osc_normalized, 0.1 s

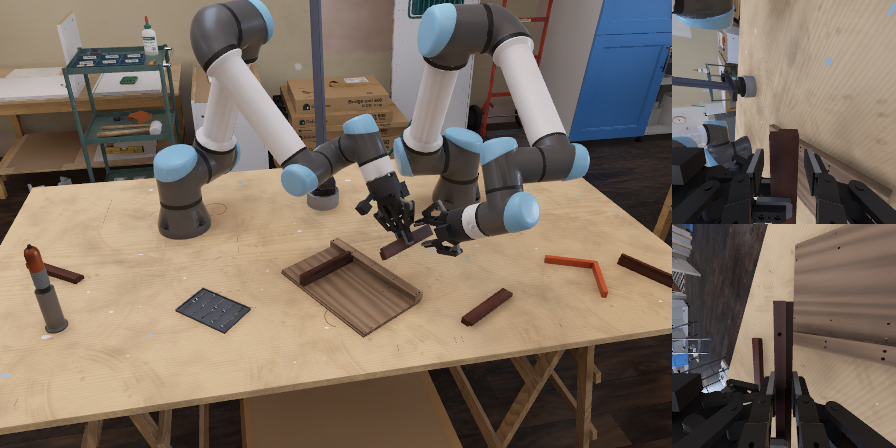R 441 114 908, 52 29 -80, -69 -41 -60, 15. L 436 172 905, -71 -41 -58, 50 29 -82, 44. Camera 1469 -268 1615, -83 18 -53, 20 98 1

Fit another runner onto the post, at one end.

[0.000, 0.000, 0.000, 0.000, 0.000, 0.000, 1.00, 0.023, 0.014, 0.024, 0.000, 0.000, 0.000, -0.03]
